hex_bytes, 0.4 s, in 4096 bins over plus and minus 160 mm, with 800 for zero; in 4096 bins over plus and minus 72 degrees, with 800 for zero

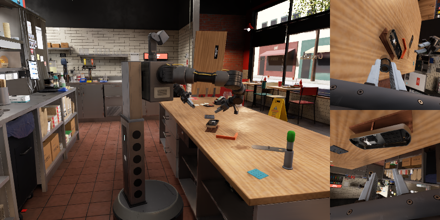R 405 343 1721, -54 56 64, -57 31 -76, 35. L 240 351 2026, 52 57 -63, 6 -77 -64, 21. Base. Camera 1272, 0 19 98, 100 0 0

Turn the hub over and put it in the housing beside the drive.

7555D795C88A5BB97CA858A5A7EAAE5B3891699FFF800800800
